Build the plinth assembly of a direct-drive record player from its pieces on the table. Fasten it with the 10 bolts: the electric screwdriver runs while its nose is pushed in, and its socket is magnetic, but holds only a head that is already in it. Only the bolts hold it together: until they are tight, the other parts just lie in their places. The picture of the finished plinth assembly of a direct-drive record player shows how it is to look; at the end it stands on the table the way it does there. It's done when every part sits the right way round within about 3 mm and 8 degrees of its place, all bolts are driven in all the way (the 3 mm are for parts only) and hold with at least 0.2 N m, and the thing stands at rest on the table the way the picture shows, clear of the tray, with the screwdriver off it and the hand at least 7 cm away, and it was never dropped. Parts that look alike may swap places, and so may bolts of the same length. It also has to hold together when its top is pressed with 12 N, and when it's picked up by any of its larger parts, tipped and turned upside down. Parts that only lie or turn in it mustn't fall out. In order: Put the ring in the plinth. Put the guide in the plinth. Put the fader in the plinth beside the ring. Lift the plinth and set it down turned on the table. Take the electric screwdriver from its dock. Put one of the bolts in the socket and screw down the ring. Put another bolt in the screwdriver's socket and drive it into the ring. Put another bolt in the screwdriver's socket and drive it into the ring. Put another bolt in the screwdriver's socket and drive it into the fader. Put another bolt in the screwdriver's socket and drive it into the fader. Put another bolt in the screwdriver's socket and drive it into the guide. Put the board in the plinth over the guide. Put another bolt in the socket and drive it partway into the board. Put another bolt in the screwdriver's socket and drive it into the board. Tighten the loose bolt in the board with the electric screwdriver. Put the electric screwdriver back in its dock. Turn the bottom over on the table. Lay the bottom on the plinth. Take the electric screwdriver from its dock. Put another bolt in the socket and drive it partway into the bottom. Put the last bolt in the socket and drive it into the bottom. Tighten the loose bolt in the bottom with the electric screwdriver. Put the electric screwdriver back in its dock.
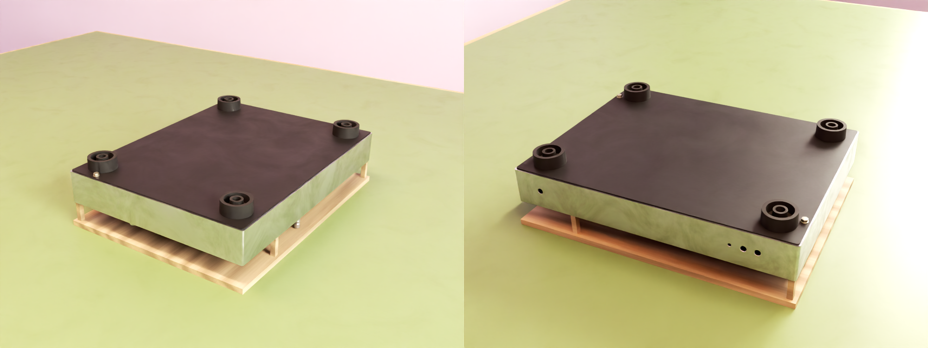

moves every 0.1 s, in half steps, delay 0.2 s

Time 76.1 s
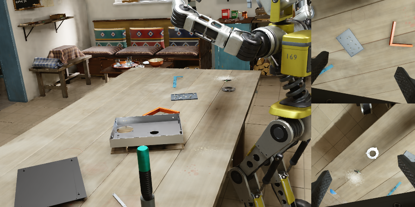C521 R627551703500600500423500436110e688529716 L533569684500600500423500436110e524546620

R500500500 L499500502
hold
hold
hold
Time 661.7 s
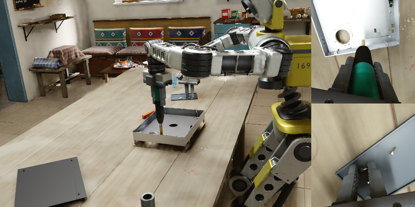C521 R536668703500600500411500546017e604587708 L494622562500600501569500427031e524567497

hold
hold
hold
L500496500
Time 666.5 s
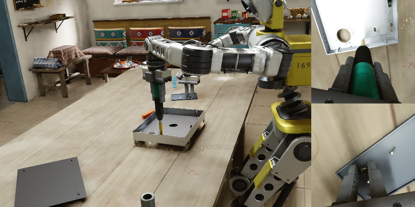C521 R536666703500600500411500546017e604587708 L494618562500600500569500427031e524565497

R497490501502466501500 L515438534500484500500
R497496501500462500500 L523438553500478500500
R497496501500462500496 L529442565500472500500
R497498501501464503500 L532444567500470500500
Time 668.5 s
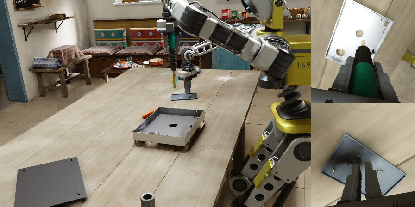C521 R534660704496600502436499423008e605585708 L512580601500600500598500480031e527541532

R499504502502470501500
R500510500500484500500
R500514500
R500510500
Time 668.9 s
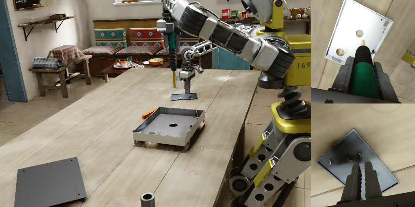C521 R533661705495600502453500412008e605585708 L512580600500600500598500480031e527541532

hold
hold
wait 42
R501504498
R503510499
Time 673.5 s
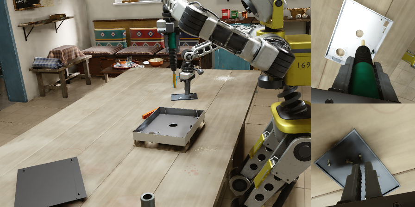C521 R533662705495600502453499412008e604585708 L512580600500600500598500480031e527541532

R504512502
R504510502500498500500
R502510501
R500510500
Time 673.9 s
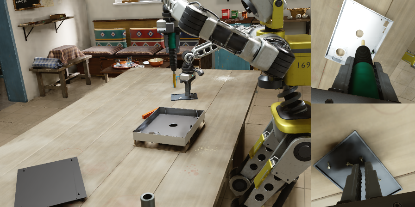C521 R534664705495600502454499411008e604586708 L512580601500600500598500480031e527541532

R498510499
R500508500
R500508500
R500506500
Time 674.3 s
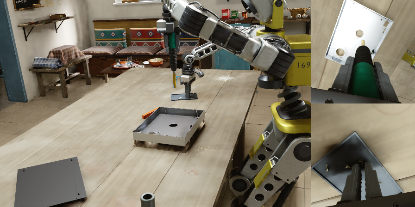C521 R534667705495600502454499411008e604586708 L512580600500600500598500480031e527541532

R500504500
hold
hold
R500500500500500500492
hold
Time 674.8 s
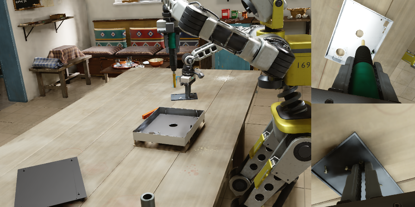C521 R534668705495600502454499411008e604587708 L512580600500600500598500480031e527541532

hold
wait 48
R500498500
R498484499
R497468492498502499500
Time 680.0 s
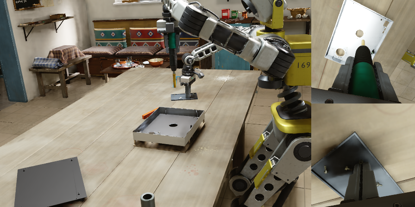C521 R534667705495600502454499411002e604587708 L512580600500600500598500480031e527541532

R495466469488510497500
R489472444478516496500
R485476430472520493500
R486478427472520493500
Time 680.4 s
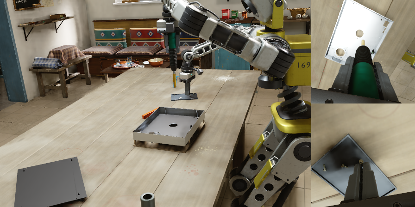C521 R532661698497600494448493415002e603586708 L512580600500600500598500480031e527541532

R486480427470520492500
R486480427470520492500
R486482427471520491500
R486480427472520489500e478502496
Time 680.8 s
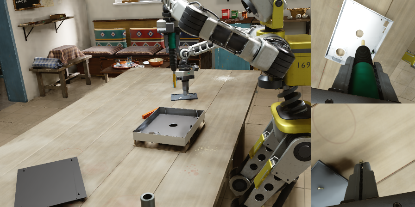C521 R529657685499597475437480425002e600587707 L512580600500600500598500480031e527541532

R486478427470520488500
R485478426470520488500
R484480428471518486500
R483480430472518484500
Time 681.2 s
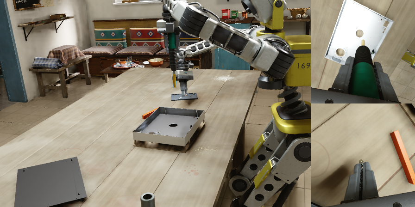C521 R526652666502588453423471443002e594588706 L512580600500600500598500480031e527541532

R485476430472518484500
R486472429472516484500
R486472429473514483500
R486476429473514483500e474510490
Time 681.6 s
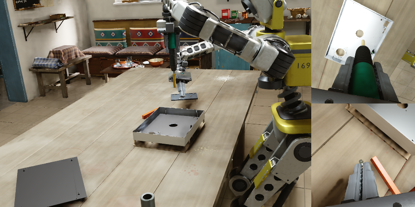C521 R522647651504576435413471460002e588591704 L512580601500600500598500480031e527541532

R486476429474514481500
R486476429472514480500
R485476430472514480500
R485476430473512478500
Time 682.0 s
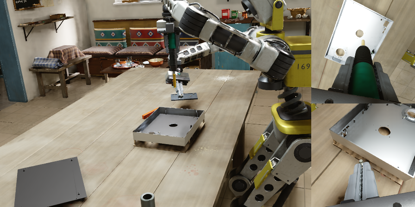C521 R519642637507562422407477473002e584593702 L512580601500600500598500480031e527542532

R485474430473510478500
R484472432473510478500
R487474436475508479500
R490478442478508481500
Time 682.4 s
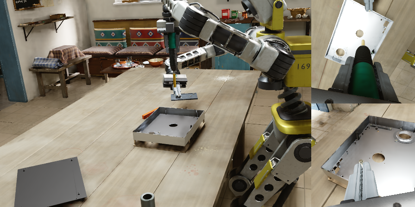C521 R515636620508541409401490486002e576600696 L512580601500600500598500480031e527542532

R493486459485506486500
R496490476490504493500e491502491
R496496489495502497500
R499498497
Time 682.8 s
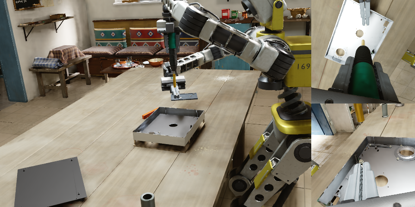C521 R514632611508529405400499491002e573603694 L512580600500600500598500480031e527542532

hold
hold
hold
hold
hold
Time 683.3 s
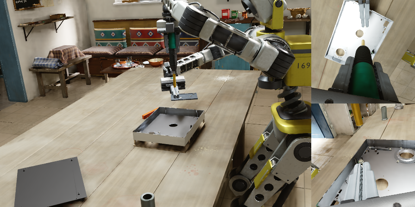C521 R513632610508528404400500491002e573602693 L512580600500600500598500480031e527541532

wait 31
L502498501
L502504514
L505512531
L507520541
L508522544
R500500500 L505520531
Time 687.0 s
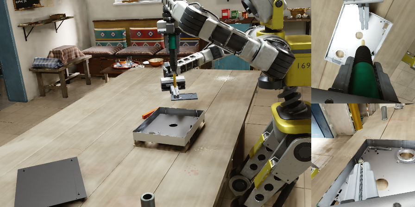C521 R513632610508528404400500491002e573602693 L512582604500600500598500479031e527542535

L504520515
L501518503
L500514500
L500506500
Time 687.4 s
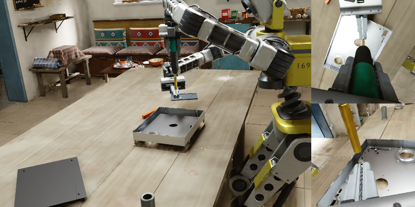C521 R513632610508528404400500492002e573602693 L514587610500600500598500480031e527545541

hold
hold
hold
L500498500
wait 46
L500500500
L500502500
L501504498
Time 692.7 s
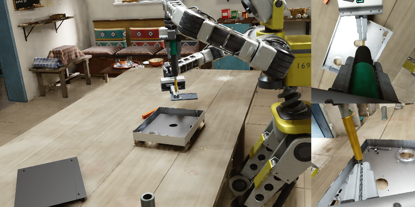C521 R513632610508528404400500491002e573602693 L513589610500600500598500480031e527545541

L501504498
L500504500
L500504500
L500502500500494500500
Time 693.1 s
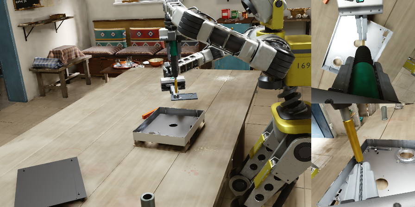C521 R513632610508528404400500491002e573602693 L513590610500600500598500480031e526546540

R500498500 L500500500500478500500
L500500500500466500500
L500500500500462500500
L500500500500460500500
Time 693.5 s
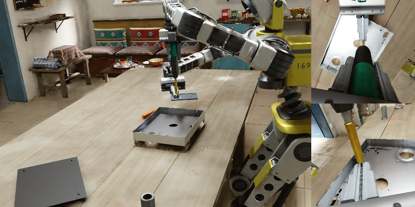C521 R513632610508528404400500491002e573602693 L513591610500600500600500490031e527546540

L501500498500460500500e507488499
L503498499500462500500
L500496500500462500500
L500498500500462500500
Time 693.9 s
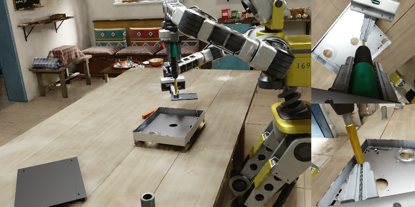C521 R513632610508528404400500491002e573603693 L513591610500600500599500516031e527544540

L500498500500462500500
L500498500500462500500
L500498500500462500500
L500500500500462500500
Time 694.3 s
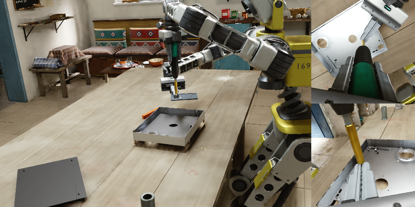C521 R513632610508528404400500491001e573603693 L513591610500600500588500547031e528542540

L500498500500462500500
L500498500500462500500
L502498501500462500500
L502498501500462500500
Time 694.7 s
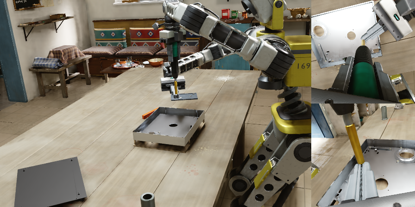C521 R513632610508528404400500491001e573603693 L513591610500600500573500568031e529541540

L500498500500462500500
L500498500500462500500
L501498498500460500500
L501498498500468500500
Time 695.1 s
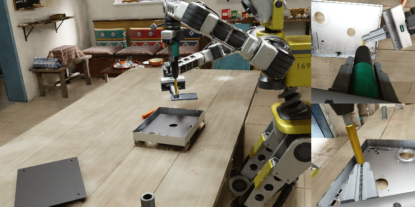C521 R513632610508528404400500491001e573603693 L513591611500600500548500588031e530540540

hold
hold
hold
hold
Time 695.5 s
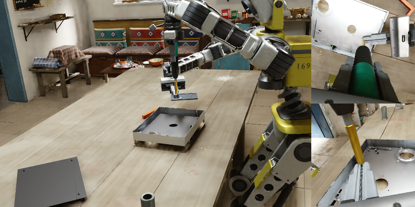C521 R513632610508528404400500491002e573603693 L513591610500600500531500595031e531539540

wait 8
L500498500498498499500
hold
hold
hold
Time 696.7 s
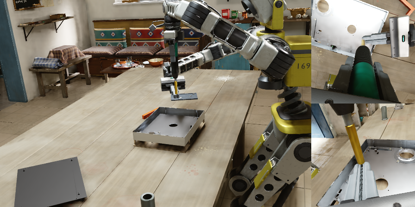C521 R513632610508528404400500491002e573603693 L513591611500600500531500595031e531539541

hold
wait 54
R500500500500500500514
R500500500500500500507
hold
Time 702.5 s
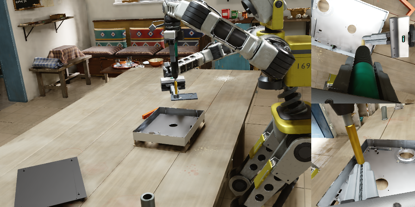C521 R513632610508528404400500492016e573603693 L513591610500600500531500595031e531539541

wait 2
L500498500502500501500
hold
R500500513 L502488496
R497502530504500500500 L503480488
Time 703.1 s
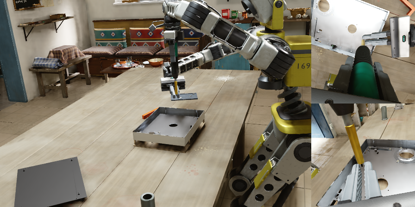C521 R513632610508528404400500491007e573603693 L513591610500600500531500595031e531539541

R496504531515500501500 L508496469
R496504518528500502500 L513524444e496492440
R498504508534500503500 L514540429
R500502504536500504500 L516540426
